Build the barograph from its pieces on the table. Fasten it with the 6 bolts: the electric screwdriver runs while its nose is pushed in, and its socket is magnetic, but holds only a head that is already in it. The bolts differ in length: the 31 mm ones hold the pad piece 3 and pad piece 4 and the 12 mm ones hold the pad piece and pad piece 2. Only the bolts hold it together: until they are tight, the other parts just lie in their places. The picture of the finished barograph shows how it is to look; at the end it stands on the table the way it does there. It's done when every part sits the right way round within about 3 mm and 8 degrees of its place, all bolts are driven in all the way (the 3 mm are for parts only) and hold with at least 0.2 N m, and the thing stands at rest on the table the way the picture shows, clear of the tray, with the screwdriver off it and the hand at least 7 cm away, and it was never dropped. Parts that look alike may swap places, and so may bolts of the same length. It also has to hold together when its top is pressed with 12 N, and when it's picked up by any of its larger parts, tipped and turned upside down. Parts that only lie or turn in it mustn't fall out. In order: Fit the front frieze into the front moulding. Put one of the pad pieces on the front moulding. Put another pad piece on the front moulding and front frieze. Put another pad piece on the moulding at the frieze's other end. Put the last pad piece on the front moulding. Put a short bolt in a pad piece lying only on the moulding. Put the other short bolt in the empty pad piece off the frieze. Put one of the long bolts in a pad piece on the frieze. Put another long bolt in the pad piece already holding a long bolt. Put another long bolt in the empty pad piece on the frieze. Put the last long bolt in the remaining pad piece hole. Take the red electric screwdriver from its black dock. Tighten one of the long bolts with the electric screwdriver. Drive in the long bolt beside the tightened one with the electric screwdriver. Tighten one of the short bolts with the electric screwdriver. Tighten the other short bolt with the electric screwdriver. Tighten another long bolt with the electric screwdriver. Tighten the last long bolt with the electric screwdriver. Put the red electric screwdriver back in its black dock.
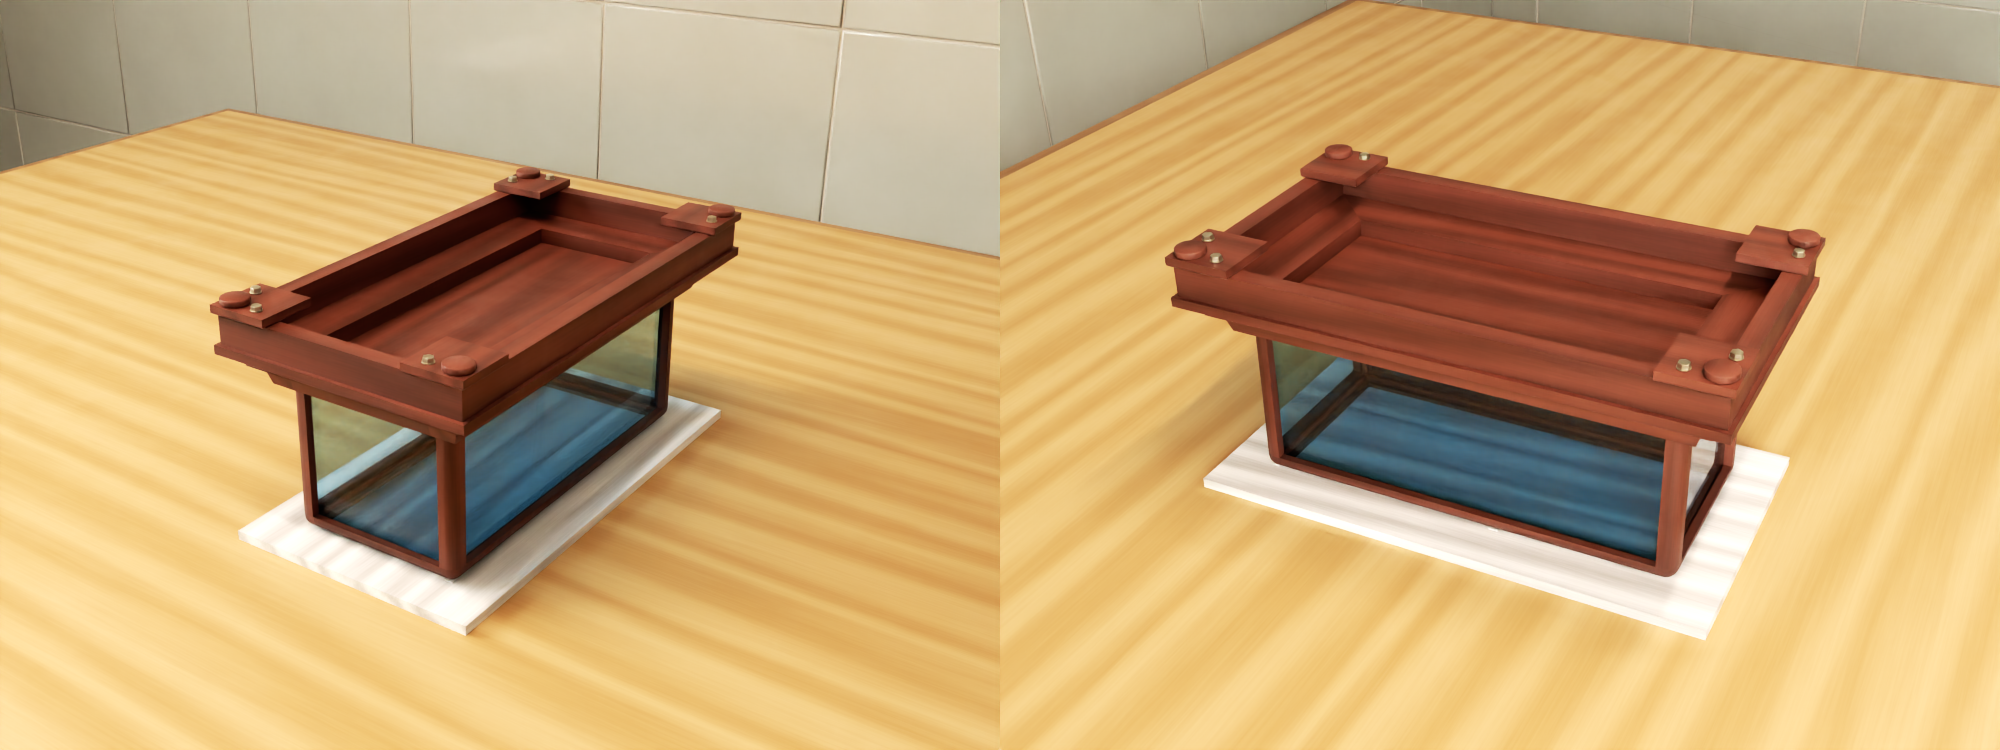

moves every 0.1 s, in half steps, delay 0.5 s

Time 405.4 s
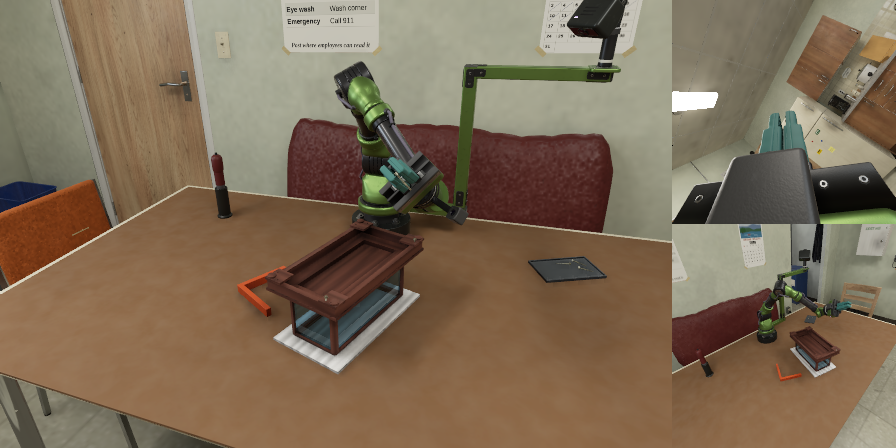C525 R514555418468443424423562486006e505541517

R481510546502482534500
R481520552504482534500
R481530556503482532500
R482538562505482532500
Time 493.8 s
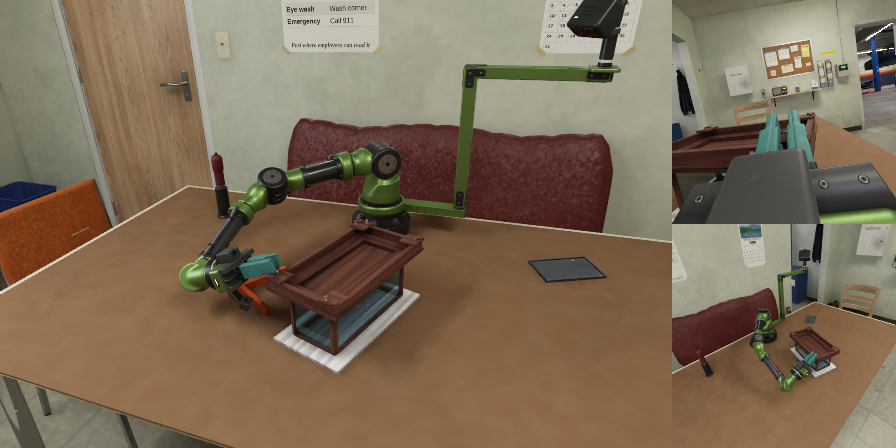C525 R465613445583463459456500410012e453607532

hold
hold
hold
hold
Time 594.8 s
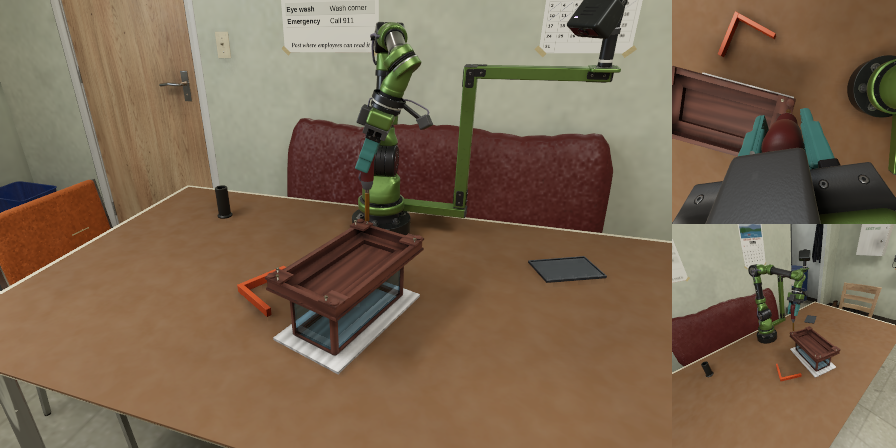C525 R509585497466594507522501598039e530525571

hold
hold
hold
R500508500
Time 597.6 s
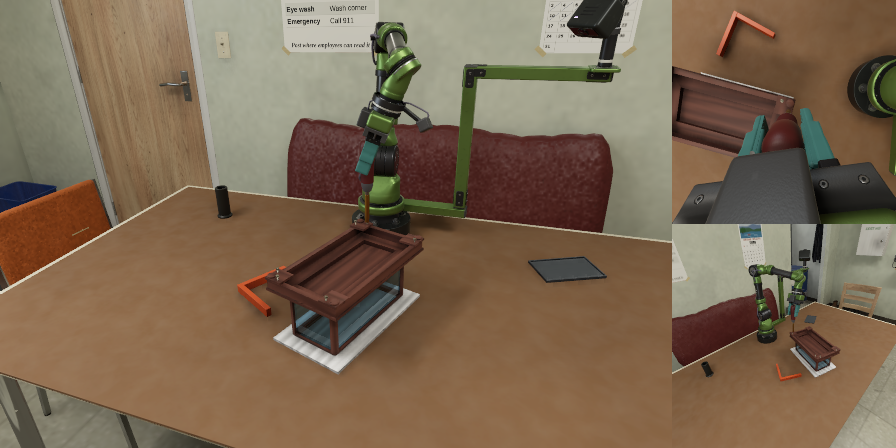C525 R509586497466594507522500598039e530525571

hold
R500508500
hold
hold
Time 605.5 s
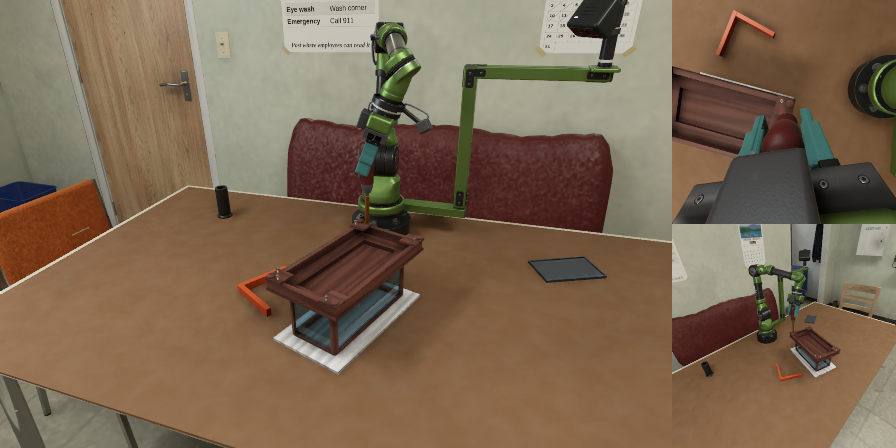C525 R509586497466594507522500598039e530525571

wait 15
R498500500
R498486502
R490468502500504500500
R475452498500510500500
R469460497500512498500
R471484497500512498500
R479498497502508500500
R492500499
hold
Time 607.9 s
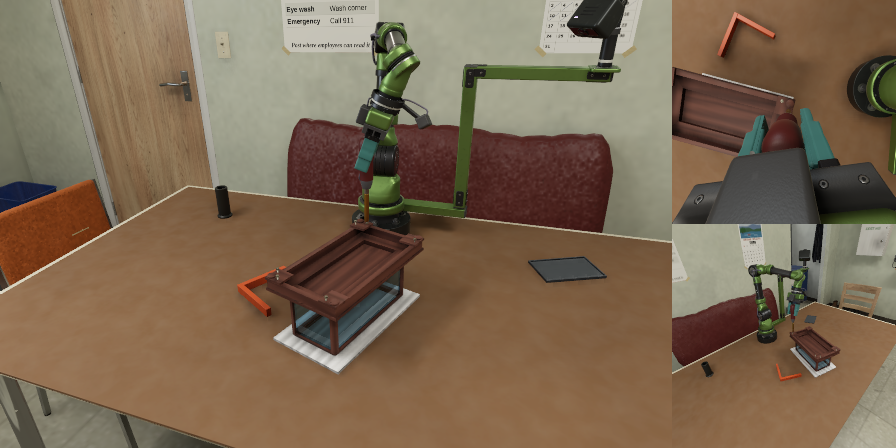C525 R507580497467594508525501597039e530525570

hold
hold
hold
hold
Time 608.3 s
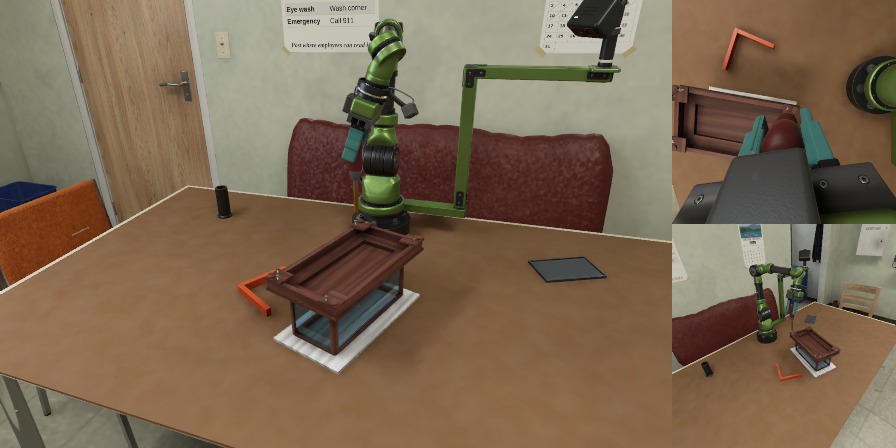C525 R502578496468594511531500595039e529525568

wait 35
R500500500
R500504498498500500500
R500508498
R500510500
R500510500
R500510500
R500508500
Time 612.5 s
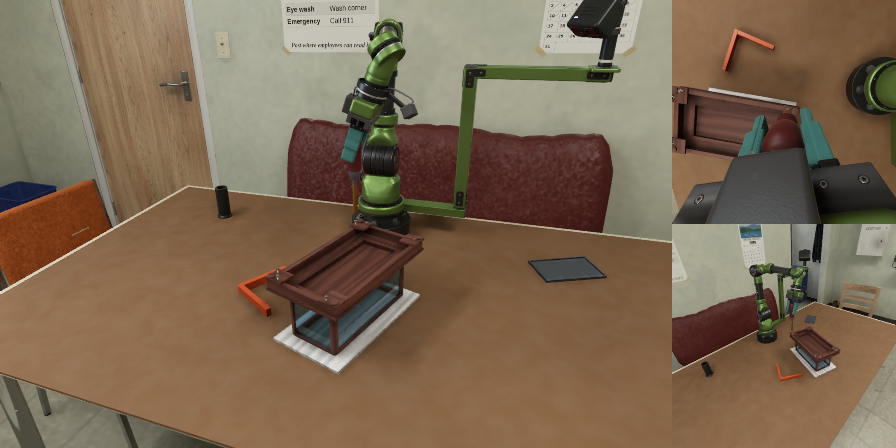C525 R502579496468594510531500595039e529525568

R500506500
R502506500
R502506500
R502506500
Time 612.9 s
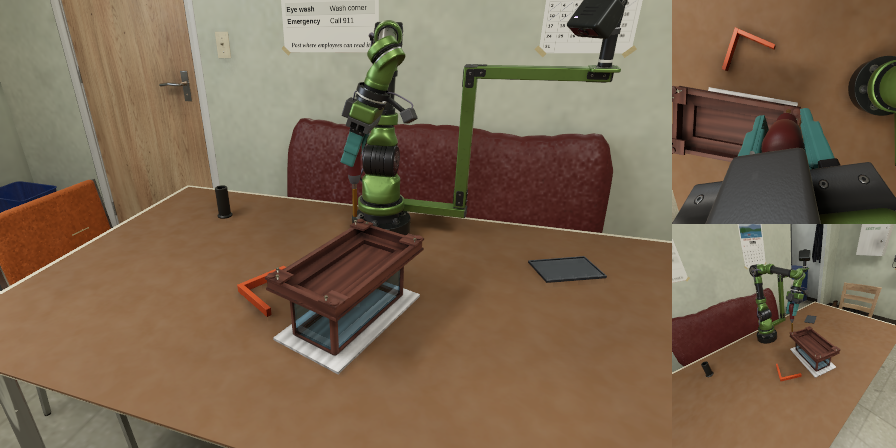C525 R502581496468594510531501595039e529525568

R500504500
R500506500
R500508500
R500510500
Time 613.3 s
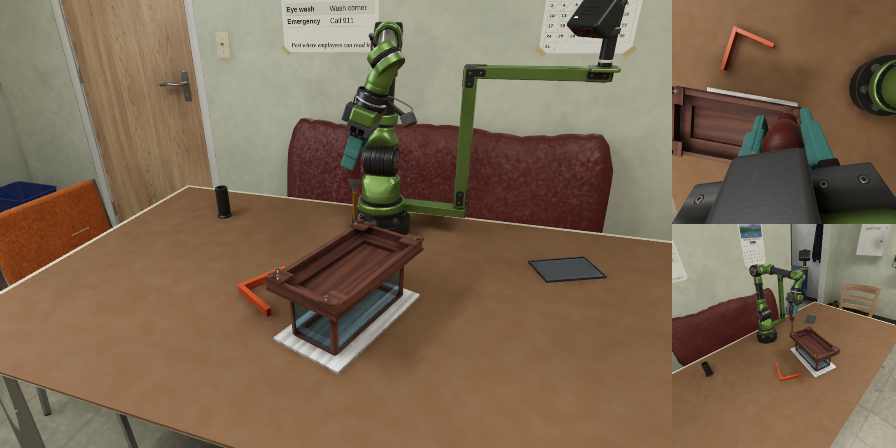C525 R502583496468594510531501595039e529525568

R500510500
R500512500
hold
R502510500
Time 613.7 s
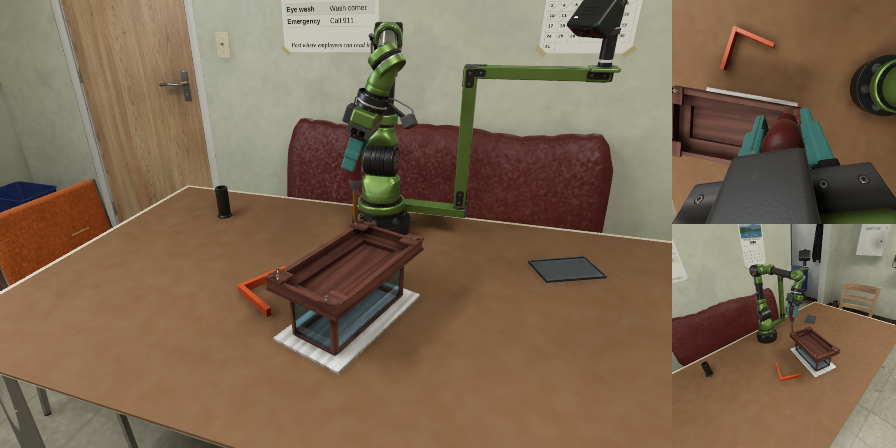C525 R502583496468594510531501595039e529525568

hold
hold
R500508500
R500508500
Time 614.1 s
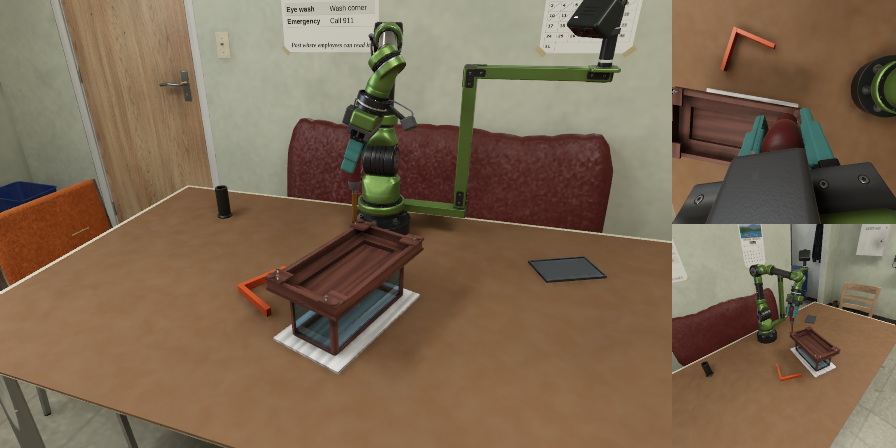C525 R502584496467594511531500595039e529525568

hold
R500508500
hold
hold
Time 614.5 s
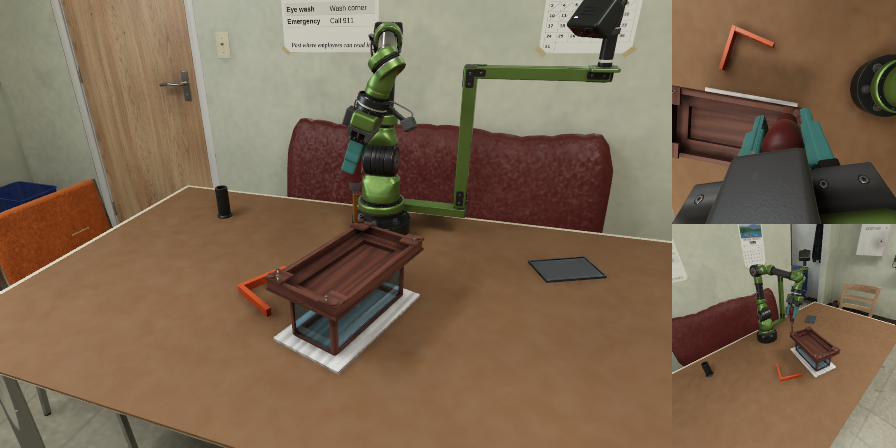C525 R502585496468594510531500595039e529525568

hold
hold
hold
hold
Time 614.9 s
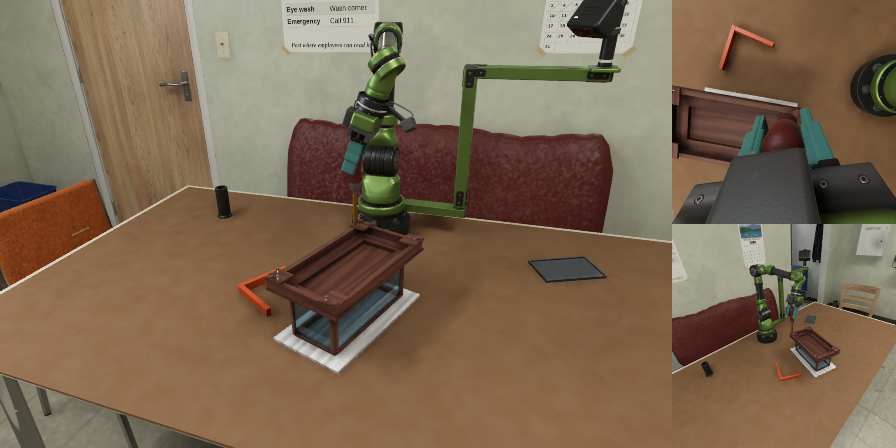C525 R502585496468594510531500595039e529525568

hold
R498508500
hold
hold
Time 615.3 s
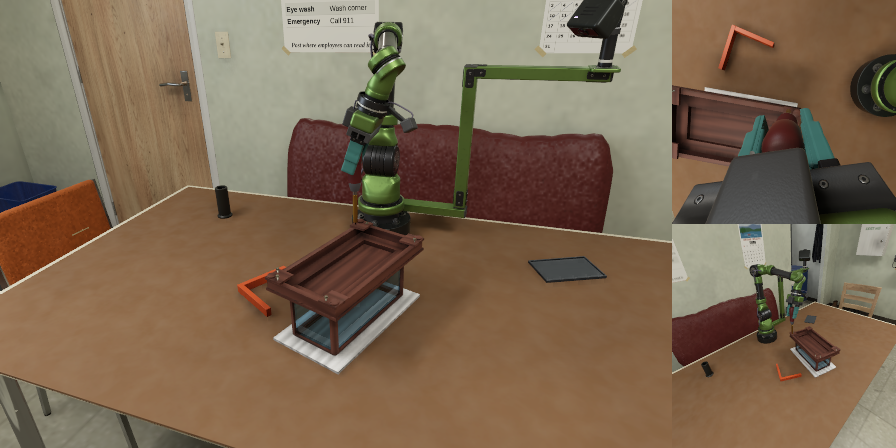C525 R502585496468594510531500595039e529525568

hold
hold
R500508500
hold
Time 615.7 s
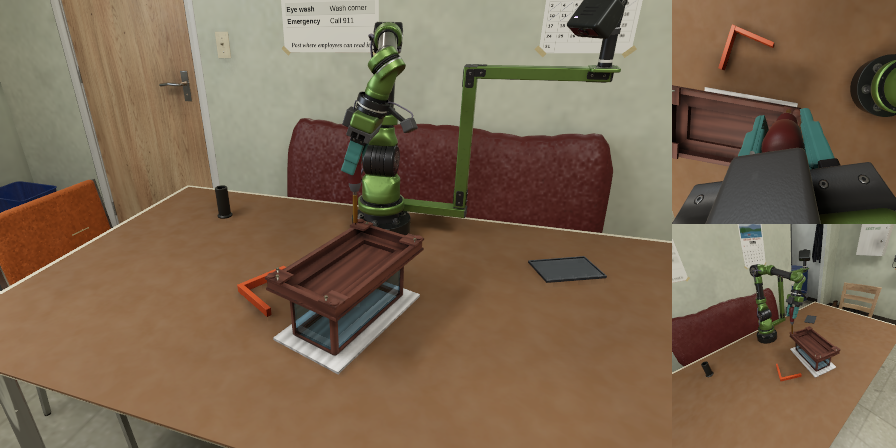C525 R502585496468594510531500595039e529525568

hold
hold
R500508500
hold
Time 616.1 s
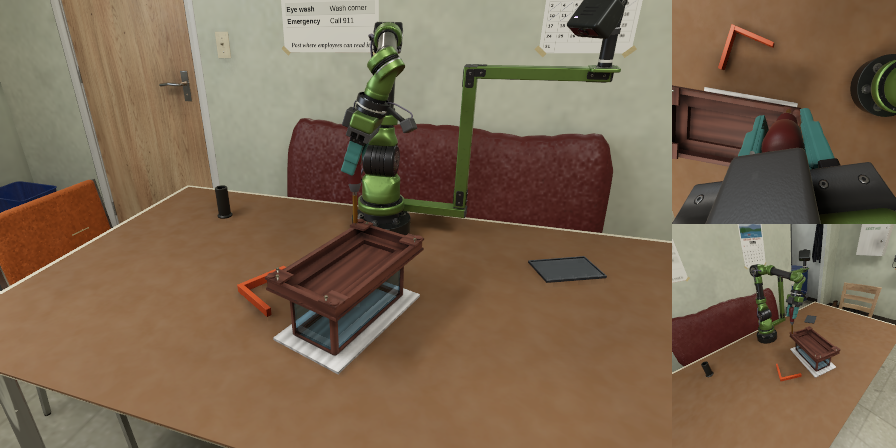C525 R502585496468594510531500595039e529525568

hold
R500508500
hold
hold
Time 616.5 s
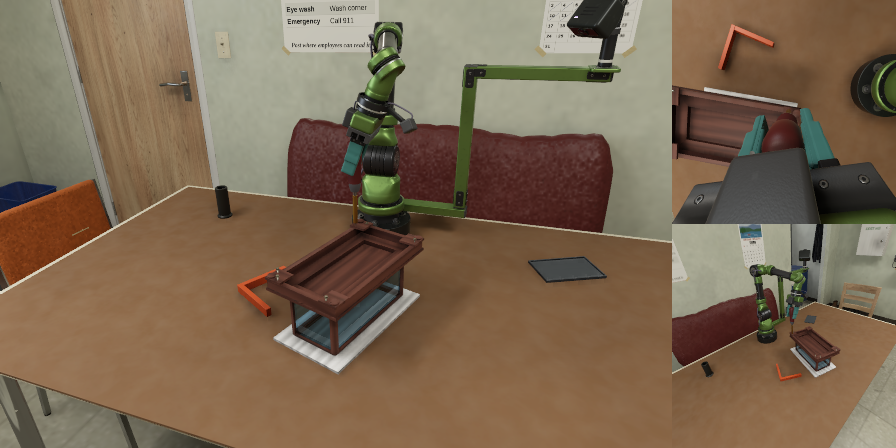C525 R502585496468594510531500595039e529525568

R498508500
hold
hold
hold
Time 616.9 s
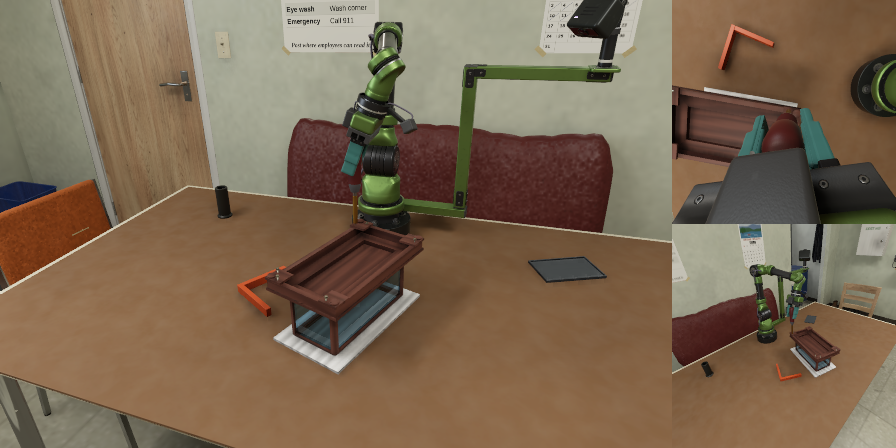C525 R502586496468594510531500595039e529525568

hold
R500508500
hold
hold
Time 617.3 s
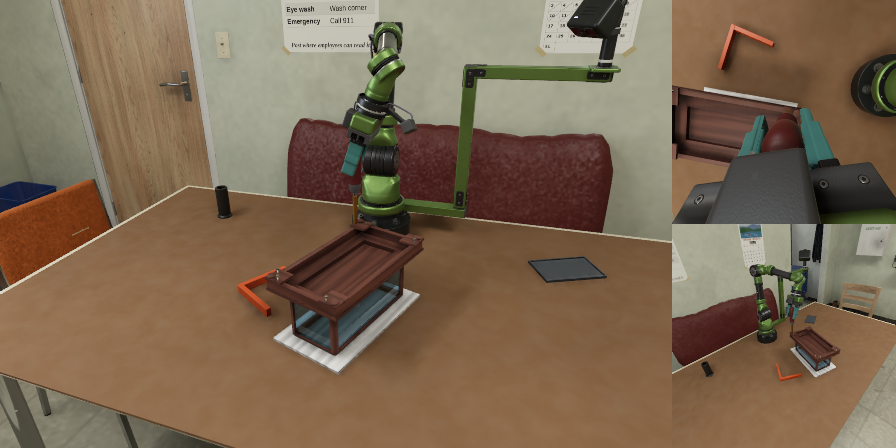C525 R502586496468594510531500595039e529525568

R498508500
hold
hold
hold
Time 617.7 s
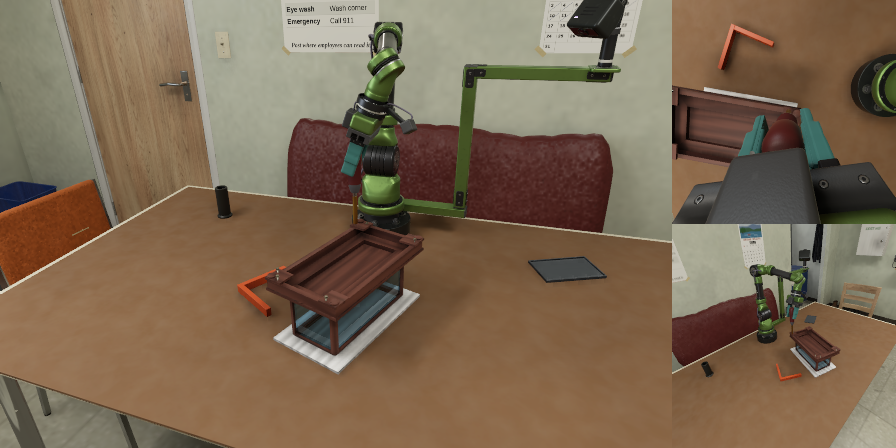C525 R502586496468594510531500595039e529525568

hold
R500506502
hold
hold
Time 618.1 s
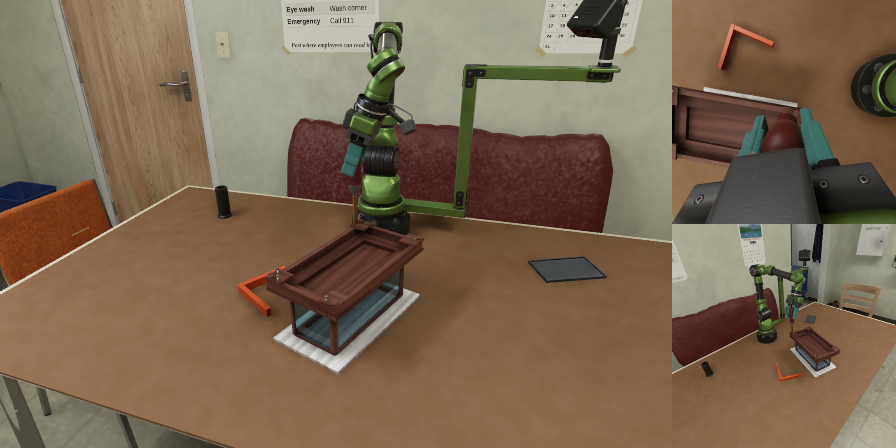C525 R502586496468594510531500595039e529525568

R500508500
R498508500
hold
hold
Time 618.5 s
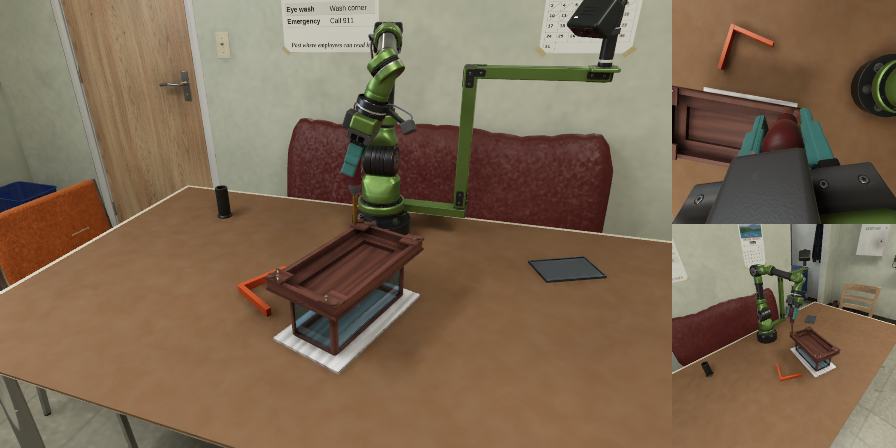C525 R502586496468594510531500595039e529525568

hold
hold
R498508500
R500508500
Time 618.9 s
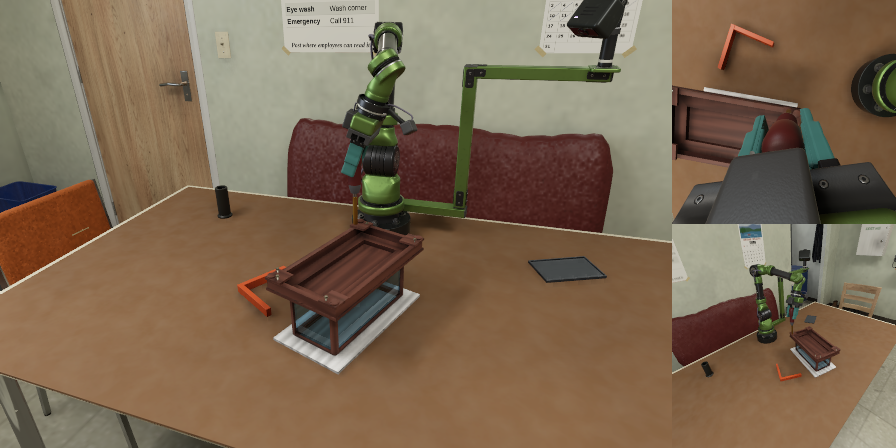C525 R502586496468594510531500595039e529525568

R500508500
hold
hold
hold
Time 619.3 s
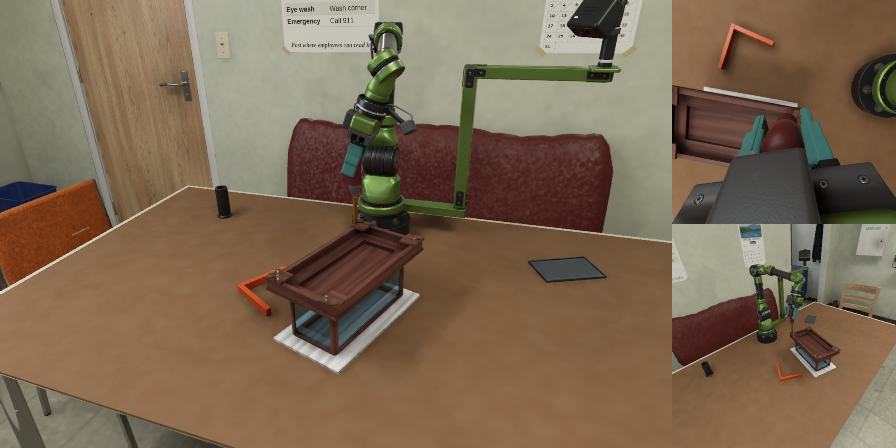C525 R502586496468594510531500595039e529525568

hold
hold
hold
hold
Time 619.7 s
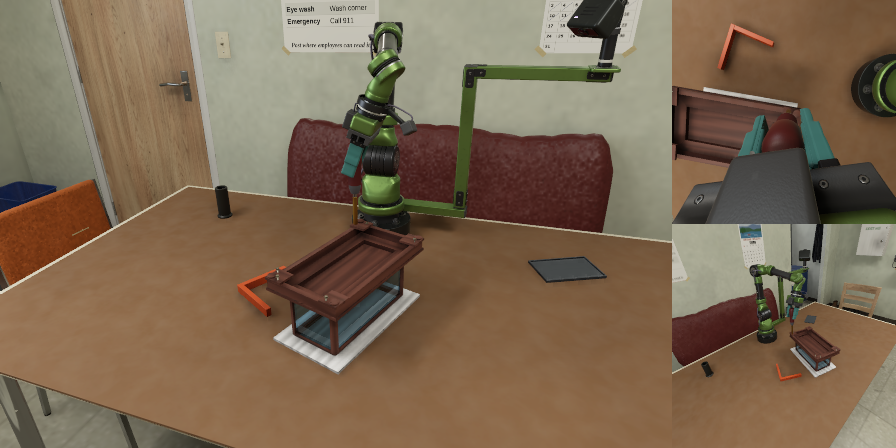C525 R502586496468594510531500595039e529525568

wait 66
R500502500
R500490500
R509480492500496500500
R527472477498490500500
R546468462498484500500
